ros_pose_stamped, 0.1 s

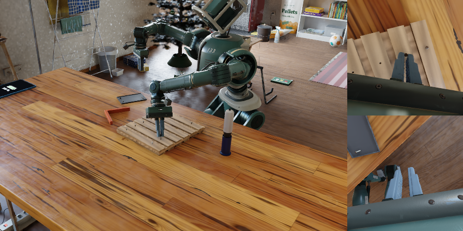R 384 -299 891, 0 -1 -100, 7 -100 1, 14. L 493 329 807, 12 51 -85, 99 -9 9, 6. Base. Camera 965 1601 1592, -34 -82 -45, -93 38 2
right_pose: {position: {x: 0.3840, y: -0.2992, z: 0.8909}, orientation: {x: 0.999, y: 0.034, z: -0.001, w: 0.005}}
right_gripper: {position: 0.0138}
left_pose: {position: {x: 0.4934, y: 0.3291, z: 0.8067}, orientation: {x: -0.704, y: -0.657, z: -0.226, w: 0.150}}
left_gripper: {position: 0.0059}
base: {forward: 0.0000, left: 0.0000, turn_left: 0.000}

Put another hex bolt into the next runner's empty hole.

left_pose: {position: {x: 0.4931, y: 0.3282, z: 0.8052}, orientation: {x: -0.704, y: -0.657, z: -0.226, w: 0.150}}
left_gripper: {position: 0.0000}
base: {forward: 0.0002, left: 0.0000, turn_left: 0.000}
